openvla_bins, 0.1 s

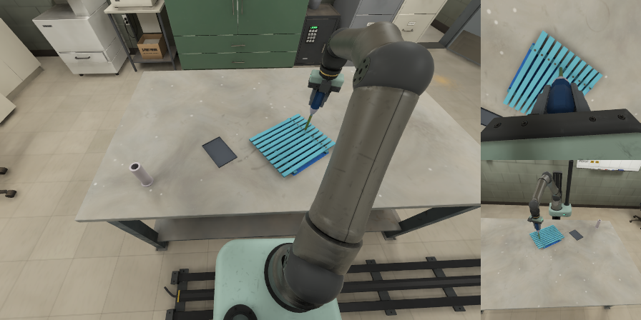R 308 -232 757, 0 57 82, 96 23 -15, 33. Base. Camera 670, 0 -57 -82

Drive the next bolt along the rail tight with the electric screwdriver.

128 128 128 128 128 128 55 128 128 128
